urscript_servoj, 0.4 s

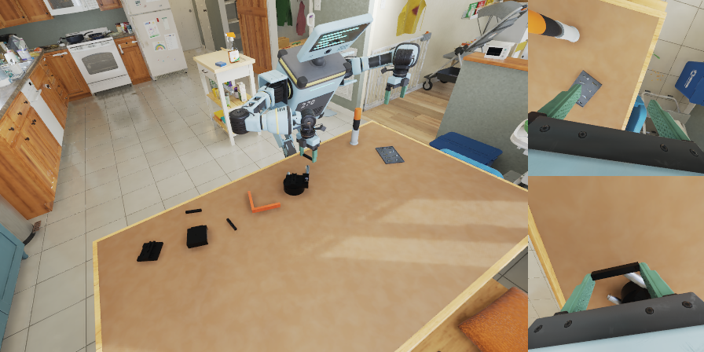R joints 117 65 -88 124 88 -90 -39, 424 -288 865, 1 1 -100, 99 15 1, 74. L joints 137 57 -87 116 106 -101 61, 441 266 1007, 0 0 -100, 0 100 0, 110. Torso joints 354. Base. Camera 1269 -931 1617, -71 32 -63, 49 86 -11
servoj([2.0406, 1.1281, -1.5322, 2.1726, 1.5340, -1.5651, -0.6734]) # right
rq_move(82) # right
servoj([2.3986, 0.9916, -1.5110, 2.0259, 1.8508, -1.7694, 1.0677]) # left
rq_move(0) # left
set_torso([0.354])
set_base([0.000, 0.000, 0.0000])

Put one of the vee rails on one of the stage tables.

servoj([2.0240, 1.2783, -1.4852, 1.9979, 1.5477, -1.5832, -0.4940]) # right
rq_move(105) # right
servoj([2.4005, 0.9910, -1.5101, 2.0254, 1.8520, -1.7714, 1.0684]) # left
